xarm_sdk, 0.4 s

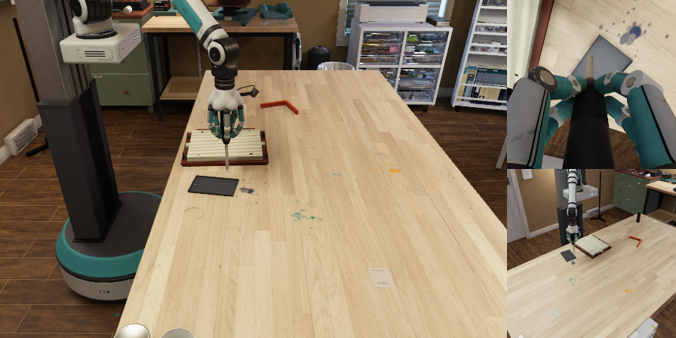R 569 -405 934, -1 -3 -100, -44 -90 3, 24, tips 0 -22 146, 19 -7 146, 11 15 146, -12 16 146, -21 -8 146. Base. Camera 685 -1567 1505, -2 86 -52, 100 3 0
arm.set_servo_cartesian([569.1, -404.5, 934.0, 178.4, -0.1, -26.4])
arm.set_gripper_position(131)
arm.move_thumb(0.0, -22.1, 145.7)
arm.move_index(19.1, -7.3, 146.1)
arm.move_middle(11.3, 14.9, 146.0)
arm.move_ring(-11.9, 15.6, 146.1)
arm.move_little(-20.8, -7.9, 146.1)
base.move(0.0, 0.0, 0.0)

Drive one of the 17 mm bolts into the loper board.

arm.set_servo_cartesian([604.7, -339.1, 956.7, 178.5, 0.4, -30.6])
arm.set_gripper_position(53)
arm.move_thumb(1.0, 6.0, 126.7)
arm.move_index(-10.8, 0.9, 126.1)
arm.move_middle(-10.6, -15.1, 117.9)
arm.move_ring(10.1, -17.4, 113.1)
arm.move_little(14.2, 2.0, 121.0)
base.move(0.1, 0.0, 0.0)
